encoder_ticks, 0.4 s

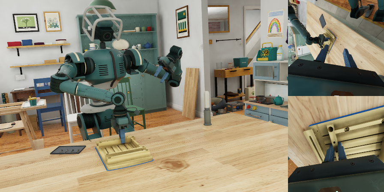R joints 77 36 -99 86 -99 73 -22, 494 -183 36, -1 0 -100, 96 -27 0, 13. L joints 39 48 -13 120 104 -98 57, 376 171 300, 0 -70 -71, 0 71 -70, 48. Torso joints 384. Base. Camera 1558 -782 447, -81 57 -16, 58 81 -8
2923,2459,922,3024,916,2880,1796,13,2492,2589,1905,3410,3237,935,2698,48,384,0,0,2048

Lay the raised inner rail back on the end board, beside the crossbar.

2915,2455,920,3015,913,2873,1793,0,2493,2588,1903,3408,3236,934,2697,48,384,0,0,2048
